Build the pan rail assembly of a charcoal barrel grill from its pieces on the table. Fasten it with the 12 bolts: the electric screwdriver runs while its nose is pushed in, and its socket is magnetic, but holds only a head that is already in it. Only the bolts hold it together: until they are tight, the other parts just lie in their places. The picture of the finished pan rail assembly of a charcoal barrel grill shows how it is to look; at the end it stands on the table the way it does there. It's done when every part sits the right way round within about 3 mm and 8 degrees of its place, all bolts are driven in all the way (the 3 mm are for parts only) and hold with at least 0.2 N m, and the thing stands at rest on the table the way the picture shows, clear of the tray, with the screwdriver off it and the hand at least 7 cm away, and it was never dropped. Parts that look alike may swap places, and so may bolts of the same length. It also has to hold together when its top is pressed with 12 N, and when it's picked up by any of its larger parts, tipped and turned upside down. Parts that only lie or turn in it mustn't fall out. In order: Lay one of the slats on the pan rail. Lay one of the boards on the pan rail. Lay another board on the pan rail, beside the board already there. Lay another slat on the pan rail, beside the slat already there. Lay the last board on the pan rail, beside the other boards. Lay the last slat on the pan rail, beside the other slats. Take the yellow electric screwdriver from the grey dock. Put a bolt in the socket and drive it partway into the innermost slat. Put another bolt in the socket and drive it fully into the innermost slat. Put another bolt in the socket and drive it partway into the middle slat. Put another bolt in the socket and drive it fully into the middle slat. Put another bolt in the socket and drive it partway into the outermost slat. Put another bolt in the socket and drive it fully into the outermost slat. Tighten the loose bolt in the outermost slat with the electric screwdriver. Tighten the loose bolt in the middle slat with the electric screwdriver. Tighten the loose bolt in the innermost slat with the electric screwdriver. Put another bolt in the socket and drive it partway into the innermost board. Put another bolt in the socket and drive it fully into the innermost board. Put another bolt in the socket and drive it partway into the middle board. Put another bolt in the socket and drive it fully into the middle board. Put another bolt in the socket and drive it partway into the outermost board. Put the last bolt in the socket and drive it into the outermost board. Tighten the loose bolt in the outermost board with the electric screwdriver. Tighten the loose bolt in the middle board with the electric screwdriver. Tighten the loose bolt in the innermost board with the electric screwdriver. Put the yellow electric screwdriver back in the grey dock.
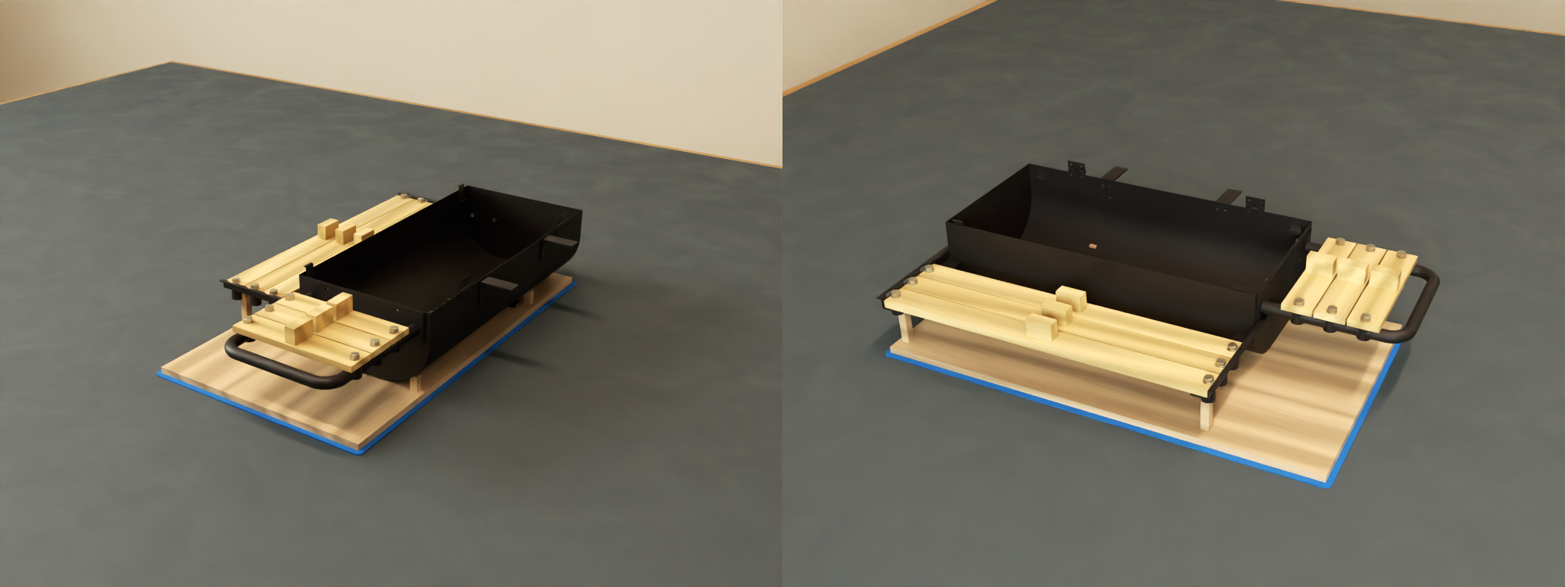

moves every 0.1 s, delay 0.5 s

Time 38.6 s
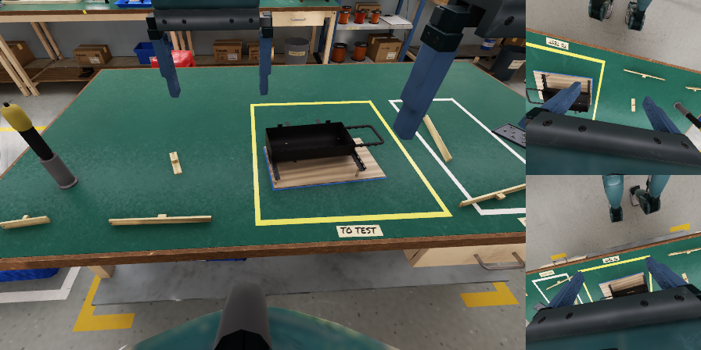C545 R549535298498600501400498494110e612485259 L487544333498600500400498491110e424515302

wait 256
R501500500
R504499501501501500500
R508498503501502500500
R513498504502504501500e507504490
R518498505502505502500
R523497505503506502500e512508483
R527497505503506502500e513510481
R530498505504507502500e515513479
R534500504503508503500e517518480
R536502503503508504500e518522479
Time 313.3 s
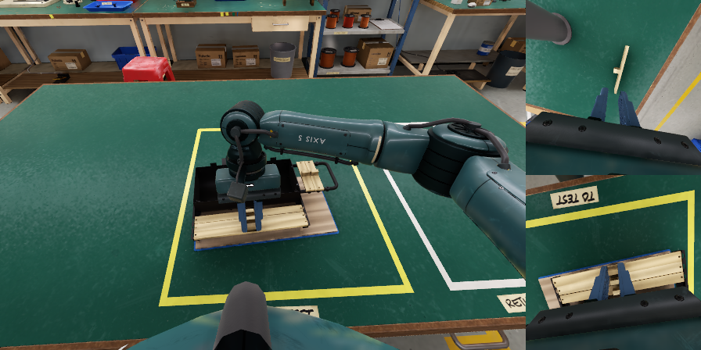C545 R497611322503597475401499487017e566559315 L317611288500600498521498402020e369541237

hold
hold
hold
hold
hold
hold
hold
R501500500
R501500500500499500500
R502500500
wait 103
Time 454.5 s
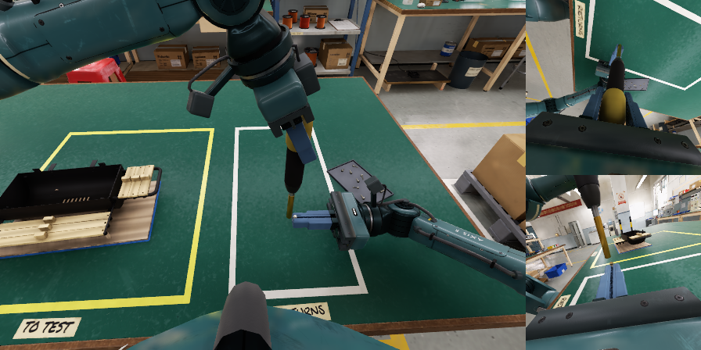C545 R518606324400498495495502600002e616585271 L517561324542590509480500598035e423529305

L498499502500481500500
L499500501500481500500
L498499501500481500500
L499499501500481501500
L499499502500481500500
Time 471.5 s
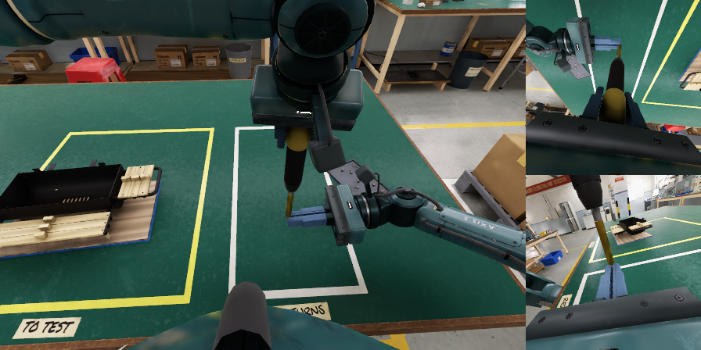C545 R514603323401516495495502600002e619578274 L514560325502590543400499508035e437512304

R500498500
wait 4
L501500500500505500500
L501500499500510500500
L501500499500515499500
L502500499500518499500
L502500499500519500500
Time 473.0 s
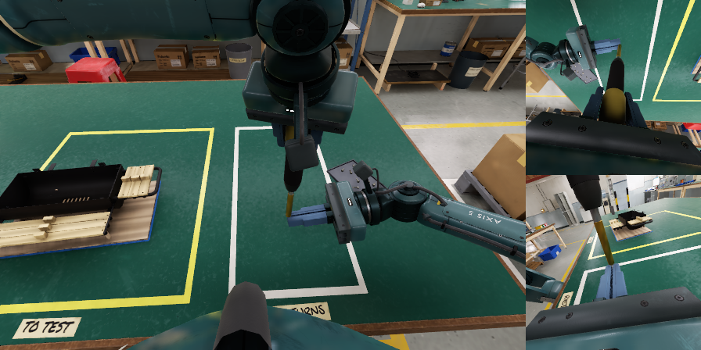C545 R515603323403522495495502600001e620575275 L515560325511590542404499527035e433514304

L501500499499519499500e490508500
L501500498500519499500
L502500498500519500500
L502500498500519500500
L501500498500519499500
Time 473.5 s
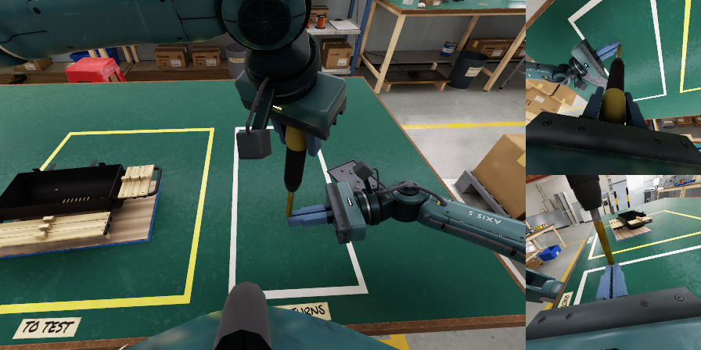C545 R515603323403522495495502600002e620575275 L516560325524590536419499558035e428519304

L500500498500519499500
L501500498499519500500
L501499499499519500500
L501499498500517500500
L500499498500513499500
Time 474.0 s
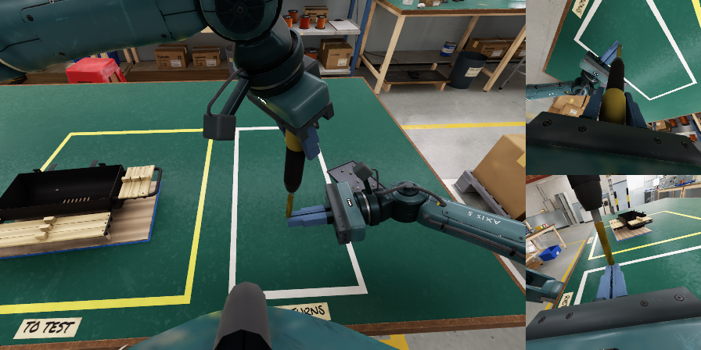C545 R515604323402521495495502600001e620575275 L516561324535590525443499582035e424524304

L500499499500507499500
hold
hold
hold
hold
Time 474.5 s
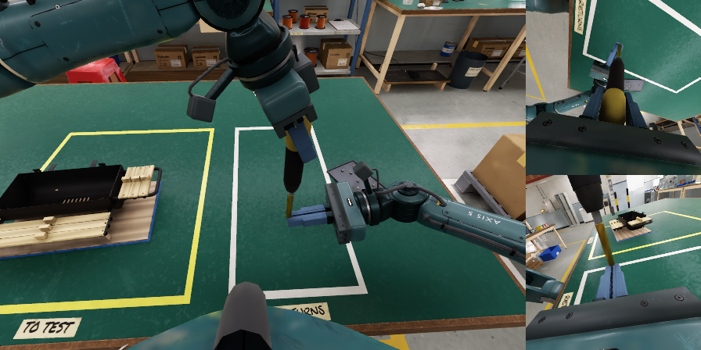C545 R515603323402521495495502600002e620575275 L516561324541590512474500597035e423529305

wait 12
R500501500500500499514
R500501500500500499507
hold
hold
hold
hold
hold
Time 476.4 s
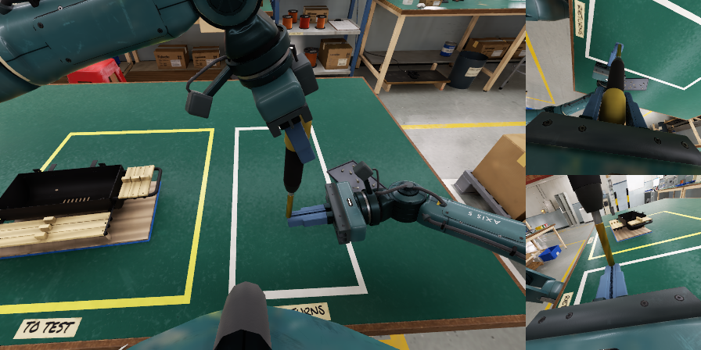C545 R515603323402522495495502600002e620575275 L516561324542590509480500598035e423530305

L500499500500501500500
hold
hold
R503500500 L499497500
R510500500 L496490500
R518501504504499498500 L488486502500499501500e491491496
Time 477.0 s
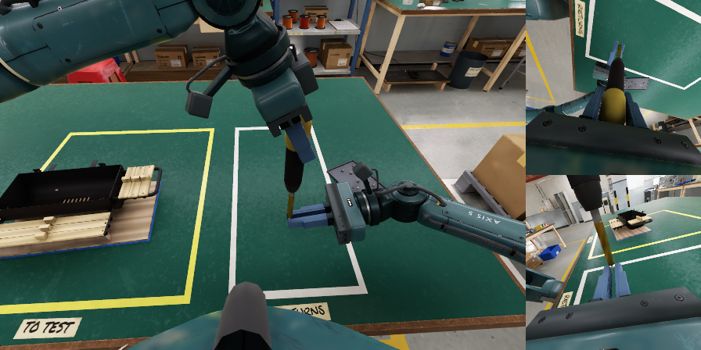C545 R515604323403522495495502600008e620575275 L517561324543590509480500598035e423530305

R523503513512497492500 L472490507
R525505522519494485500 L458497511500499500500
R526506529525493480500 L449499512
R526505532527492478500 L449498511500499500500e462506481
R525505533527490477500 L451498511
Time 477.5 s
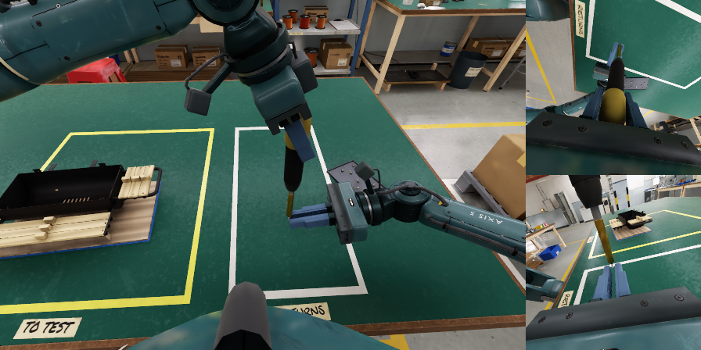C545 R516604323403522495495502600008e621575275 L516559324543590509481500598035e423529305

R524505534526488476500 L452499513500499500500
R524505534525486476500 L450500513500499500500
R524504533524485476500 L448501513500498500500
R525504532522483475500 L448500513e474503477
R526504532520482474500 L449499513500499500500
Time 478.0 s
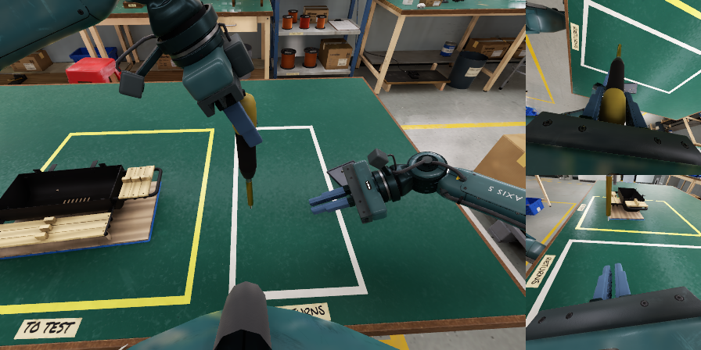C545 R529606334412548498481471594008e623568278 L495557328542590509479500598035e407531298

R527504532518480474500 L450499513500499501500
R528504533515479473500 L450499512
R527503533513478473500 L449498513500498500500
R525502533511478473500 L449498513
R525503531509479474500 L449499513
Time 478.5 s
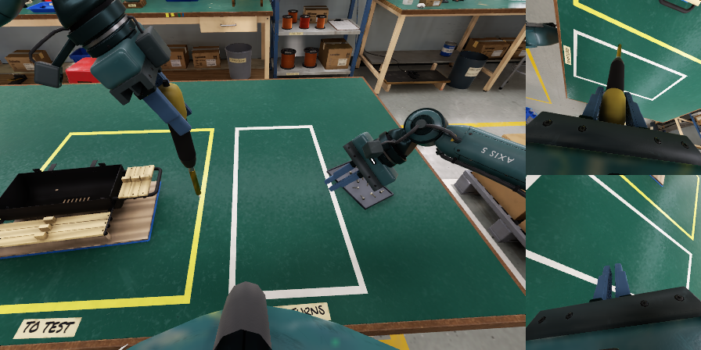C545 R541609351439579507442450564008e618561288 L469557335543590510477500597035e392534286

R522505527508481477500 L453502511500499500500e492499489
R515512519506486483500 L462506510
R508517511503492490500 L474509507
R503519505501497496500 L488513503
R501514501 L497512501
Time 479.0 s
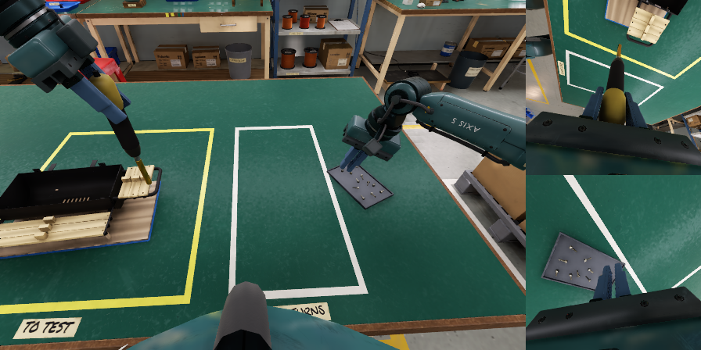C545 R555611368477596515406474522008e609556299 L443557341542590511475500597035e384536277

R500508499 L501507499
R500502500
hold
hold
hold
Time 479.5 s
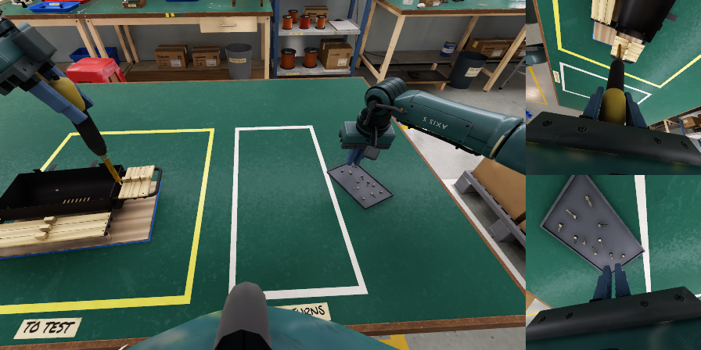C545 R562617377498598521400498500008e602555304 L426561345542590512474500597035e381538273

hold
hold
hold
hold
hold
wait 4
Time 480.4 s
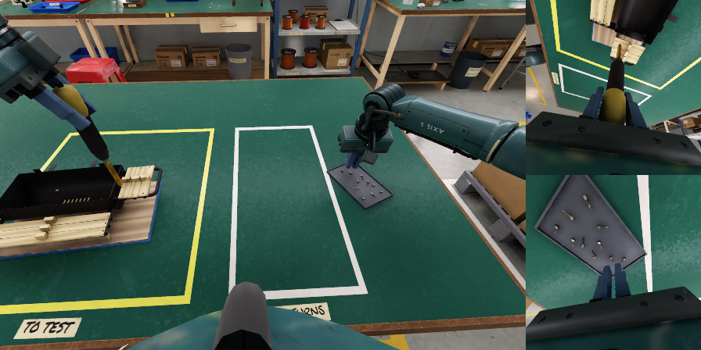C545 R561619377498598521400498500008e602556304 L426563345542590512474500597035e380539272

hold
hold
hold
hold
hold
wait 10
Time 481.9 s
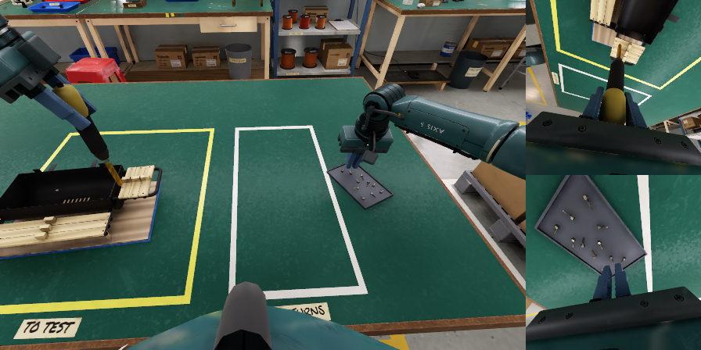C545 R561619377498598521400498500008e602556304 L426563345542590512474500597035e380539273

hold
hold
hold
hold
hold
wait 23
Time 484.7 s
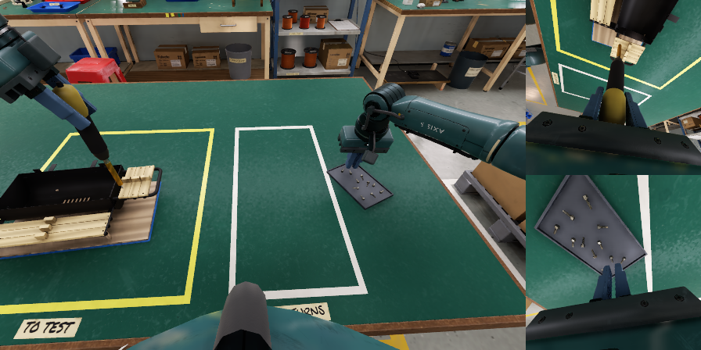C545 R561619377498598521400498500008e602556304 L426563345542590512474500597035e380539273

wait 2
R500499498
R500497492500499500500
R501494483500497500500
R502491472500495500500
R503489464500493500500
R503488460500493500500
R503491462500493500500
R502501472500495500500
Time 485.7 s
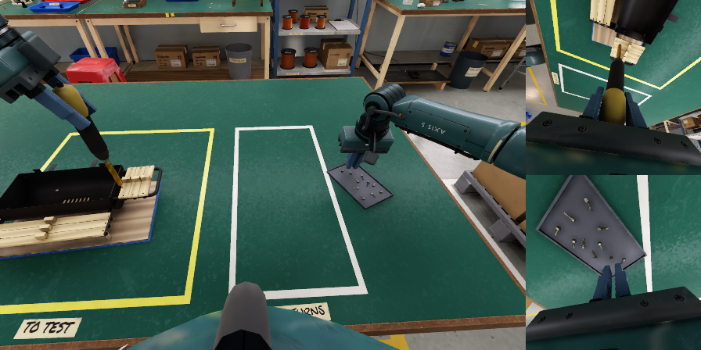C545 R561619376498598521400498499008e603556303 L426563345542590512474500597035e380539272

R502511484499497500500e508499492
R501516493
R500513498
hold
R500503500
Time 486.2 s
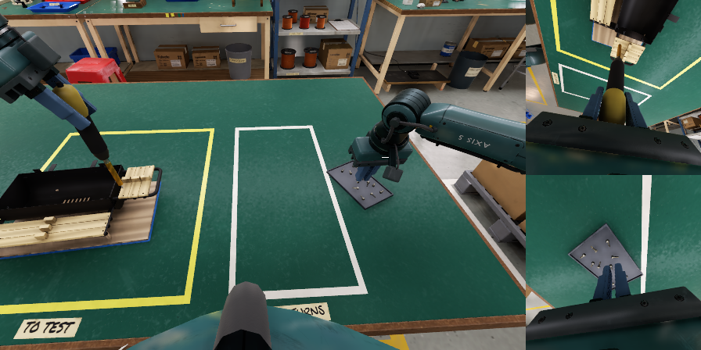C545 R563614359496597522401498488008e616553293 L426563345542590512474500597035e380539273

hold
hold
hold
hold
hold
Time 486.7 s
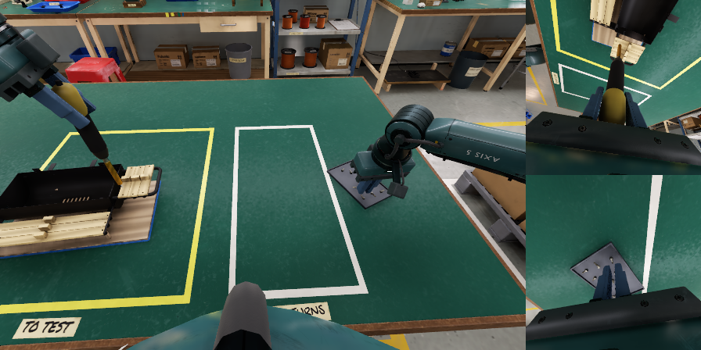C545 R564619354495598521401498486008e617554291 L426562345542590512474500597035e380539273

hold
hold
hold
hold
hold
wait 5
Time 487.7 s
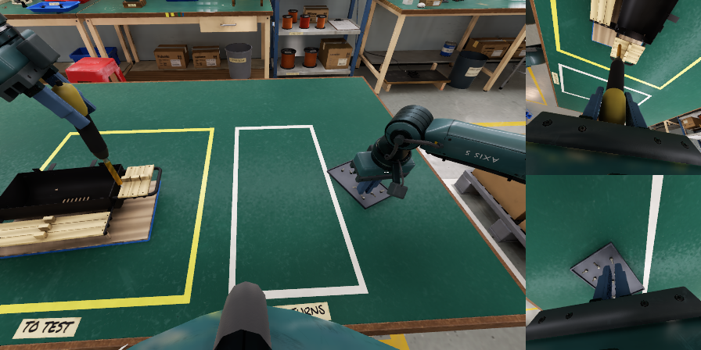C545 R564619355495598521401498486008e617554291 L426562345542590512474500597035e380539273

hold
hold
hold
hold
hold
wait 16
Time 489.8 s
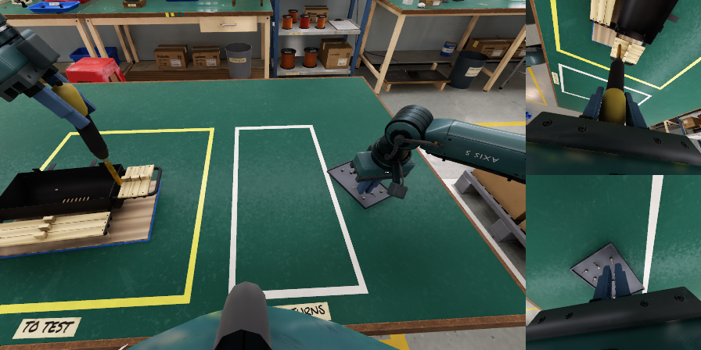C545 R564619355495598521401498486008e617554291 L426562345542590512474500597035e380539273

hold
hold
hold
hold
hold
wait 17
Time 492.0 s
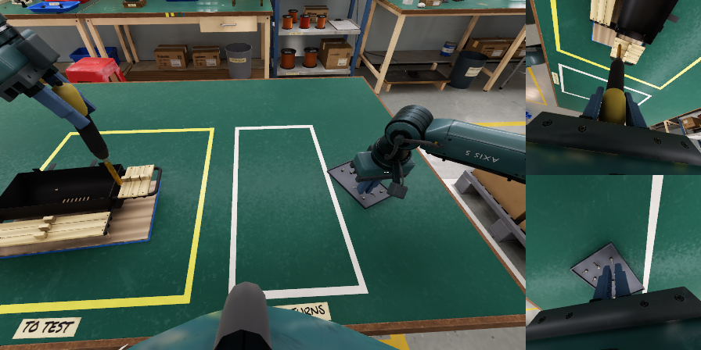C545 R564619355495598521401498486008e617554291 L426562345542590512474500597035e380539273

hold
hold
hold
hold
hold
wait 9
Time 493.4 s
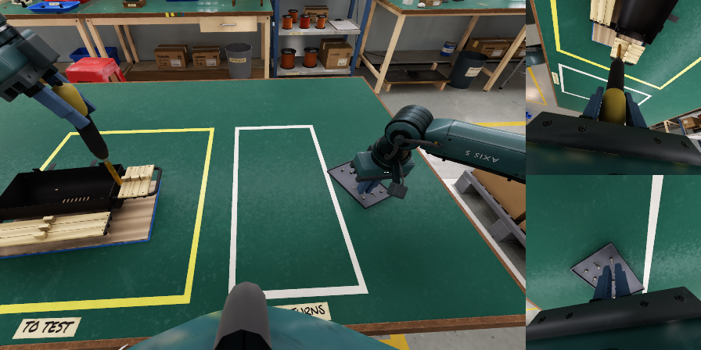C545 R564619355495598521401498486008e617554291 L426562345542590512474500597035e380539273

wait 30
L500500498
L501500496
L501501495
L501502495
L501503495
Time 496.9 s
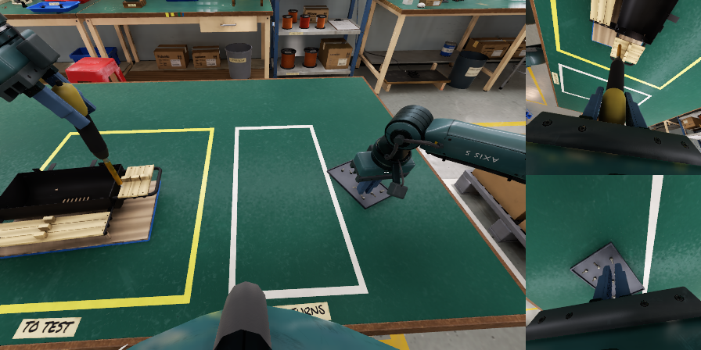C545 R564619355495598521401498486008e617554291 L426562345542590512474500597035e380539273

L501502496
L500501497
L500501498
L500502499
L499502500
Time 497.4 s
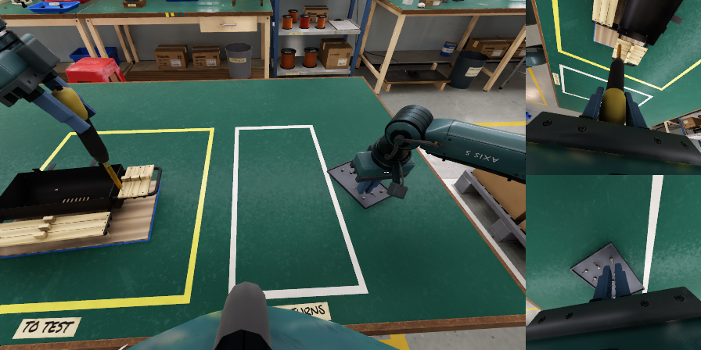C545 R564619355495598521401498486008e617554291 L426564343542590512474500597035e380539271

L499502500
L499501500
L500500500
L500500500
hold
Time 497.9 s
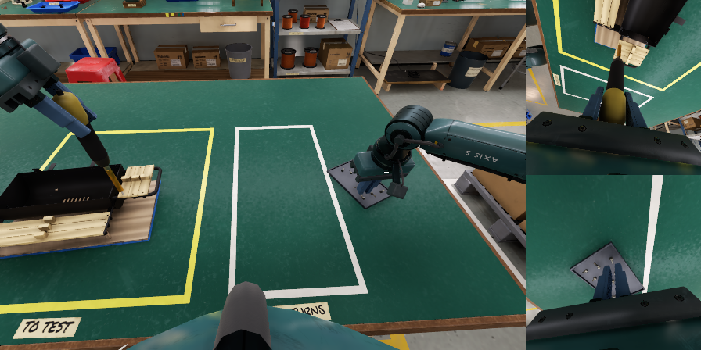C545 R564619355495598521401498486008e617554291 L426565342542590512474500597035e379540270

hold
L501499500
L501500501
L502501501
L501501500
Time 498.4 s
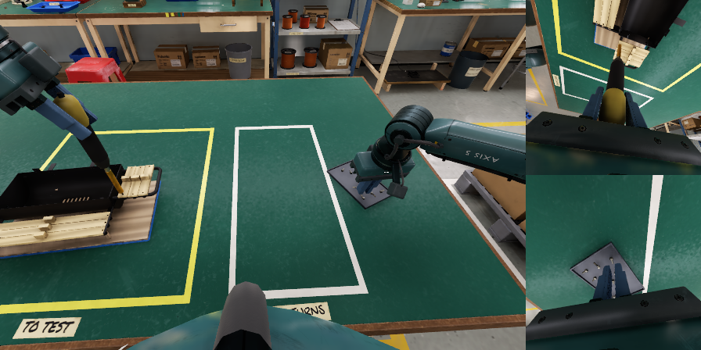C545 R564619355495598521401498486008e617554291 L426566342542590512474500597035e379540270

L500501500
L500502500
L500503500
L500499500
hold
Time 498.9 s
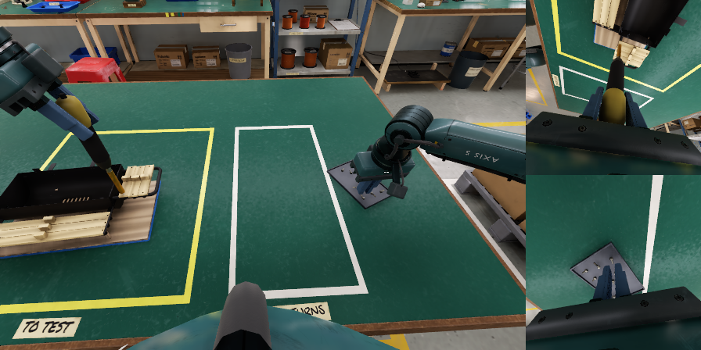C545 R564619355495598521401498486008e617554291 L427567343542590512474500597035e379540270

hold
hold
hold
hold
hold
hold
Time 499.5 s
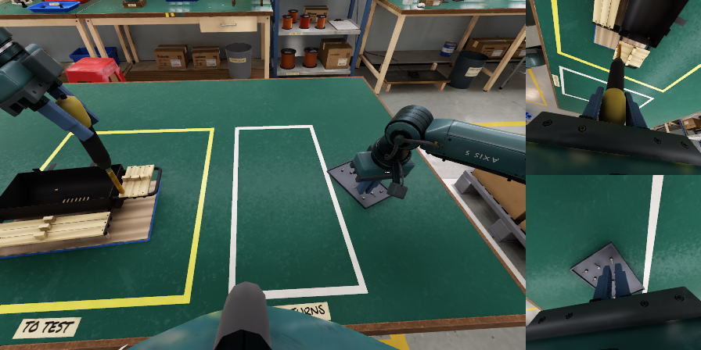C545 R564619355495598521401498486008e617554291 L427567342542590512474500597035e379540270

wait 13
L500500499
L499500499
L498500498
L497500499
L498501499
L500501498
L501501499500499501500
L502500501
hold
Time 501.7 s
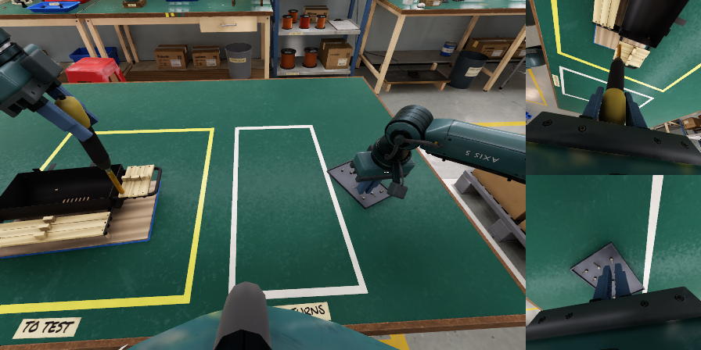C545 R564619355495598521401498486008e617554291 L426567342542590512474499597035e379541270

L502500501
hold
hold
hold
hold
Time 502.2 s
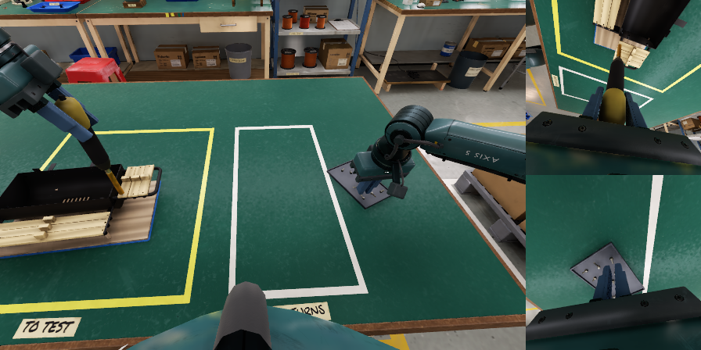C545 R564619355495598521401498486008e617554291 L426567342542590512473500596035e378541269

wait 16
L500502499
L499505498
L499506498
hold
hold
hold
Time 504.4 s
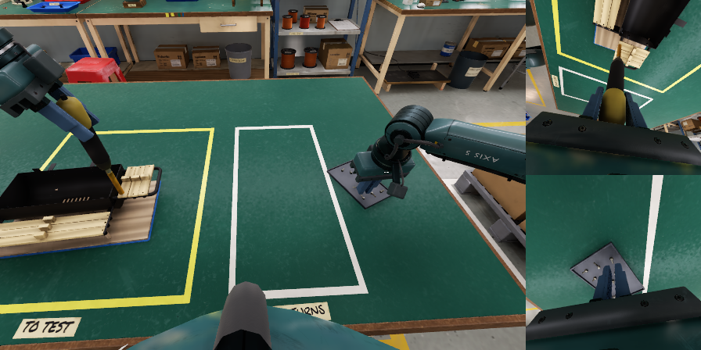C545 R564619355495598521401498486008e617554291 L427567342541590512473500596035e379540270

hold
hold
L499501499
L499499500
hold
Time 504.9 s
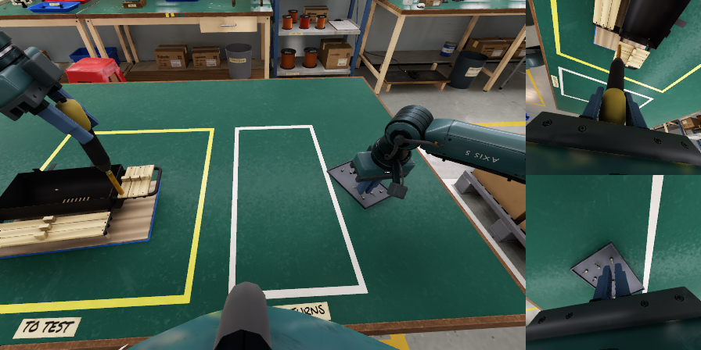C545 R564619355495598521401498486008e617554292 L426567342542590513473499596035e378541269

hold
L500500499
hold
hold
hold
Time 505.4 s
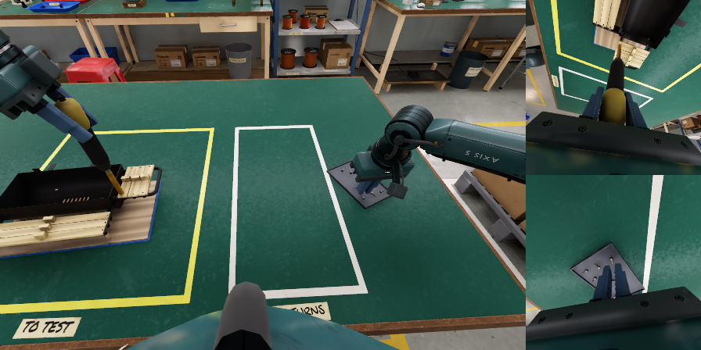C545 R564619355495598521401498486008e617554292 L426567342542590513473499596035e378541269

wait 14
L500501499
L500503499
L500505499
hold
hold
L500503499
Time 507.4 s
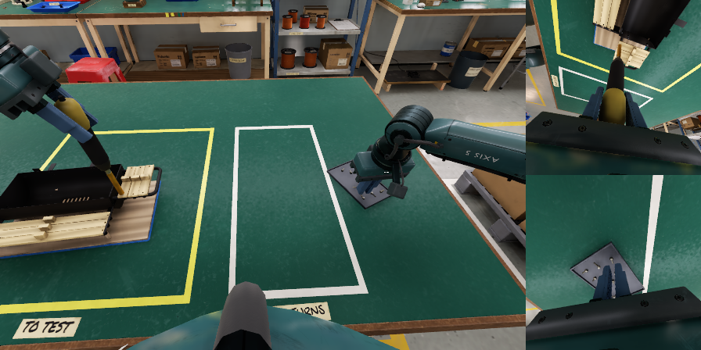C545 R564619355495598521401498486008e617554291 L426567342542590513473499596035e378541269

hold
hold
hold
hold
hold
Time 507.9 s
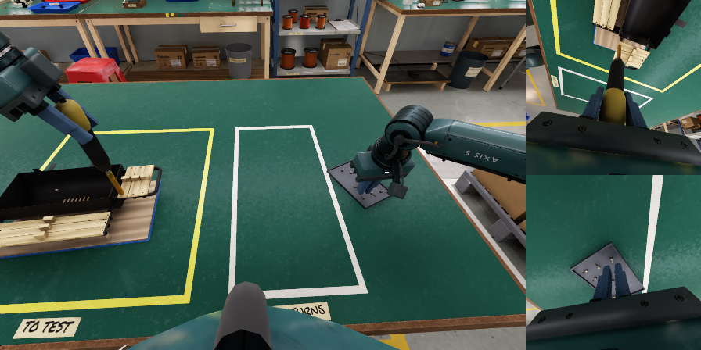C545 R564619355495598521401498486008e617554292 L426567342542590513473498596035e378541268

hold
hold
hold
hold
hold
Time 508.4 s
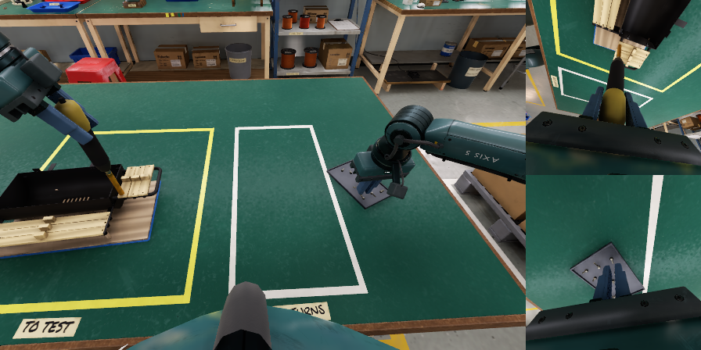C545 R564619355495598521401498486008e617554292 L426567341542590513473498596035e378541268

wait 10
R500502501
R499504501500499500500
R499506501
R499506500
R500505500
R500504500
R500503500
R500503500
R500503500
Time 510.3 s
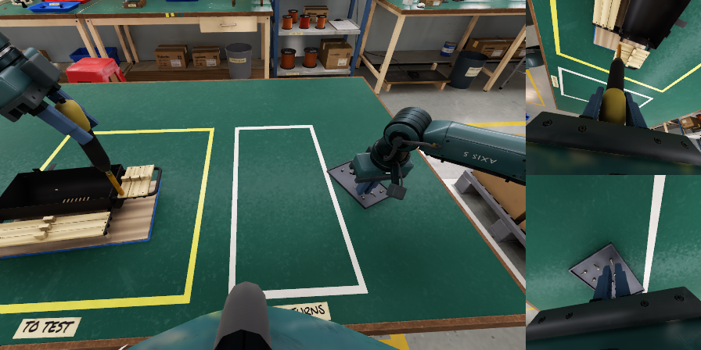C545 R563620355495598521401498485008e617554292 L426567341542590513473498596035e378541268

R499503500
R499503500
R500500500 L500499500500500500500
hold
hold
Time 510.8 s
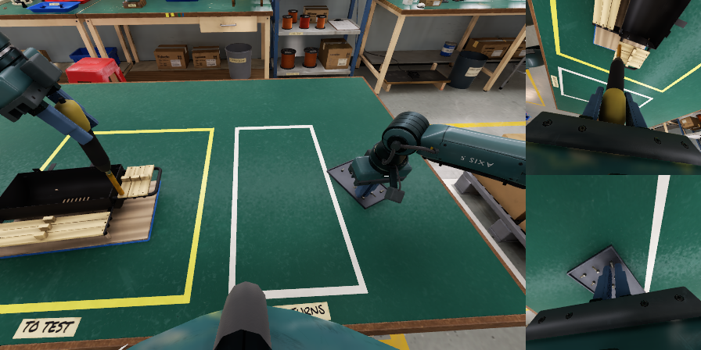C545 R563622355495598521401498485008e617555292 L426567341542590513473498596035e378541268

hold
hold
hold
hold
hold
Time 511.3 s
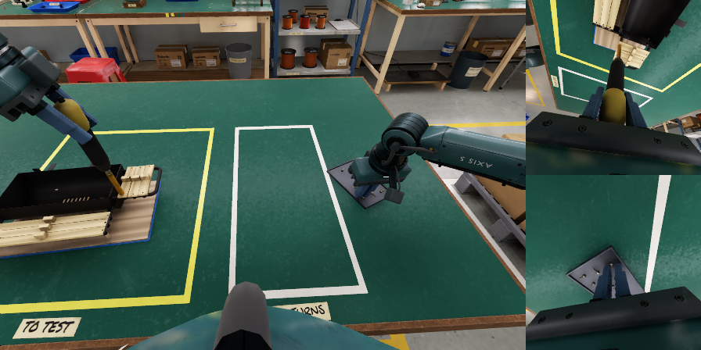C545 R563623355495598521401498485008e617555292 L426567341542590514473498596035e378541268

hold
hold
R500500500500500500492
hold
hold
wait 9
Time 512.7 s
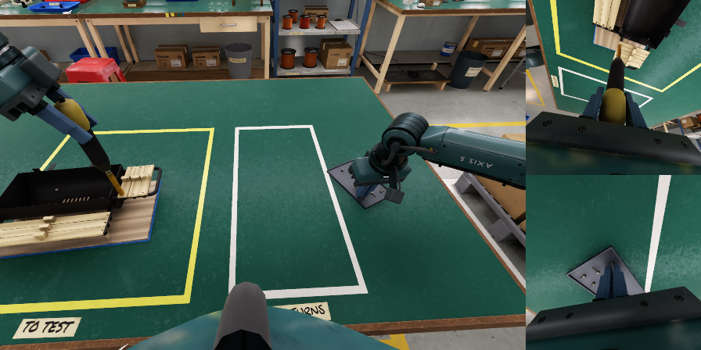C545 R563623355495598521401498485002e617555292 L426567341542590514473498596035e378541268

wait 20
R499496500 L500496500
R499488501 L500488500
R496482497499504504500 L503478500500499500500
R490482491496510512500 L509471498500496500500
R483487486492517520500 L522476496500491501500
R478493482490522526500 L538486494499486502500
R475496480489525528500 L549495492499482502500
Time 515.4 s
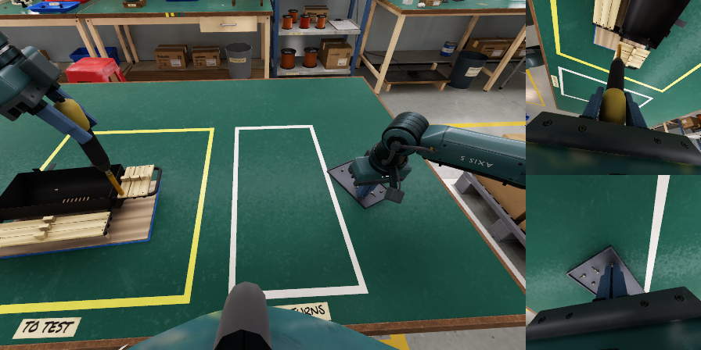C545 R563622355495598521401498485002e617555292 L426567341542590513473498596035e378541268

R474496480487525529500 L552498491499480502500e511491515
R474495481484524528500e509506484 L552499491499479501500
R474495481482522527500 L551500491499479501500
R475494481479521527500 L551500491499479501500
R475496480477519527500 L551501490499479501500
